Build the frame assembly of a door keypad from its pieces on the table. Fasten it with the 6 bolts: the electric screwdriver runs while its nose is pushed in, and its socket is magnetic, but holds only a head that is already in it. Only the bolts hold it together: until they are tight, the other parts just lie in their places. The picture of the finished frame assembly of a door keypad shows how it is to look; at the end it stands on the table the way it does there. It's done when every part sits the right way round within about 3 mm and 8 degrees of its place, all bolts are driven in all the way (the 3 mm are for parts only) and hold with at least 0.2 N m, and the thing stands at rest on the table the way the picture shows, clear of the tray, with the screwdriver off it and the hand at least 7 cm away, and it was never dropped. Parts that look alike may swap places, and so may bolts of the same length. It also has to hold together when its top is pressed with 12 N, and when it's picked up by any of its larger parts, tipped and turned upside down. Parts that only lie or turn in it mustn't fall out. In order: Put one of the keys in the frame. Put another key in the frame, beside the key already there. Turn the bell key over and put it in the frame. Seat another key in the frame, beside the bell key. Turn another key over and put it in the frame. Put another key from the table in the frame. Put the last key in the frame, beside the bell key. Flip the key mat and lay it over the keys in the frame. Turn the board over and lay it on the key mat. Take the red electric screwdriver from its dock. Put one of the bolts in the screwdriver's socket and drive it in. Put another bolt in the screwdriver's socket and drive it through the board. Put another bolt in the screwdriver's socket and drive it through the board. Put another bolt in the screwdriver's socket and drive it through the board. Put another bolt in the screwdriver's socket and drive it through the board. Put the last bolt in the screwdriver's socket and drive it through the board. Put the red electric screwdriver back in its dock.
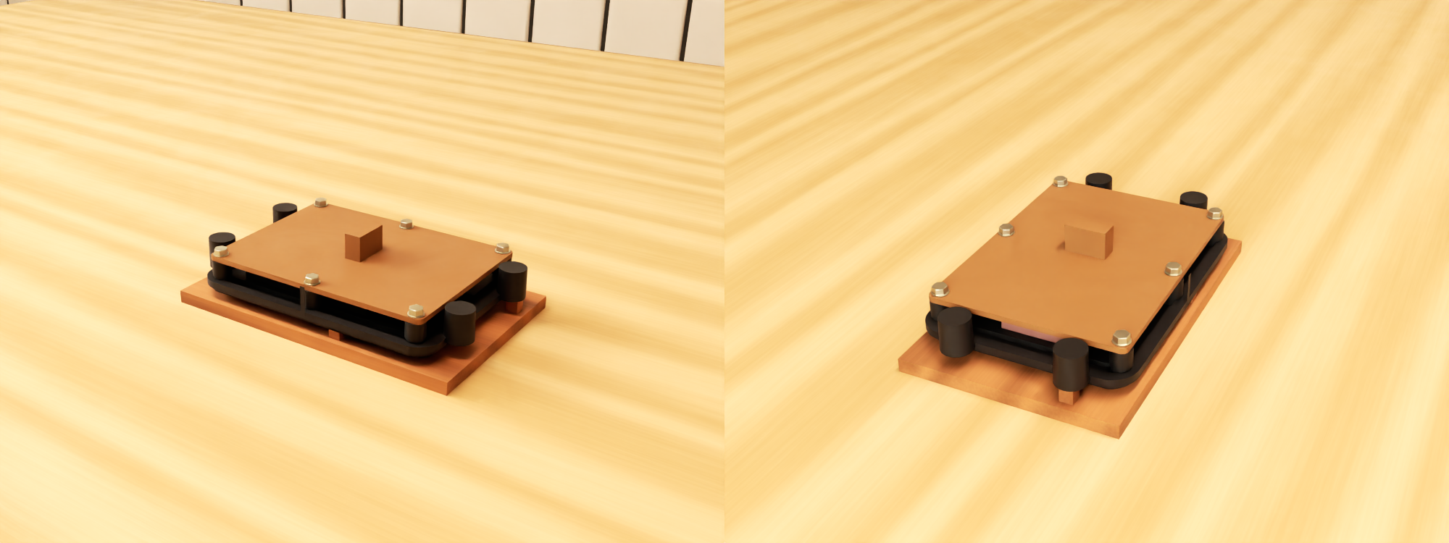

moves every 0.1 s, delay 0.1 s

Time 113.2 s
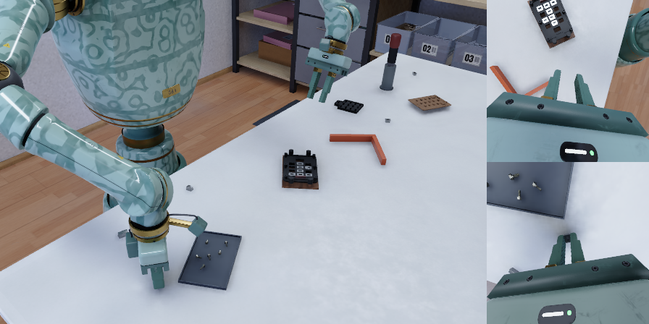C534 R460668400501600500522500402011e400576417 L550638535472591469426500567028e546567618

R503480505500494500500
R509481512499487500500
R514485519499481499500
R519490526499474499500
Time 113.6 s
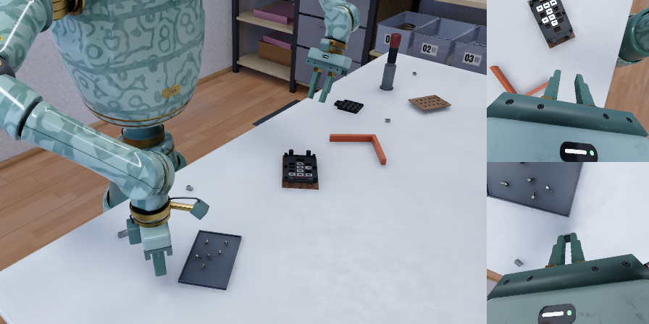C534 R461661401501600500528500404011e399572416 L550638535472591469426500567028e546567618

R522494530498468500500
R525498532498465500500
R526499532498465500500
R526499532498465500500e528494503
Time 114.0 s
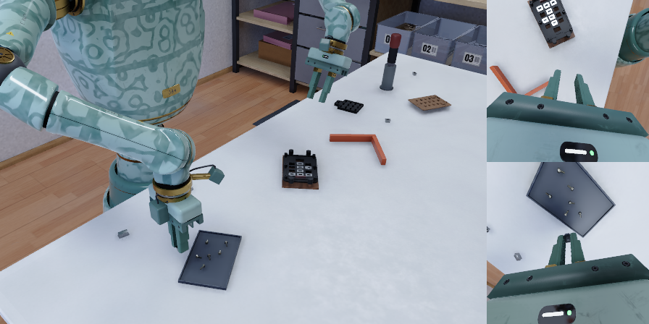C534 R471658414502600497569497428011e406570416 L550638535472591469426500567028e546567618

R525498532498465500500
R525496532497465500500
R525496533497465501500
R524496534497465501500
